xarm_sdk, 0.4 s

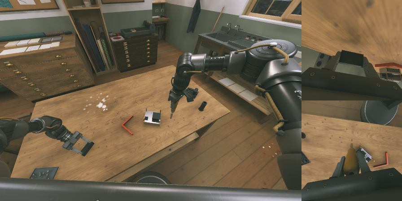R 545 -137 290, 1 0 -100, -75 66 0, 35. L 336 468 52, -23 -66 -71, 93 -36 3, 64. Base. Camera 130 3 798, 66 2 -75, 3 -100 0
right.set_servo_cartesian([545.2, -136.5, 290.3, -179.7, 0.3, -131.5])
right.set_gripper_position(268)
left.set_servo_cartesian([336.0, 467.6, 52.0, 177.6, 44.4, 67.2])
left.set_gripper_position(491)
base.move(0.0, 0.0, 0.0)

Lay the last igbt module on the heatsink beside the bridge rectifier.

right.set_servo_cartesian([544.7, -136.6, 291.5, -179.7, 0.3, -131.5])
right.set_gripper_position(0)
left.set_servo_cartesian([334.0, 464.9, 69.9, 153.4, 33.9, 38.5])
left.set_gripper_position(414)
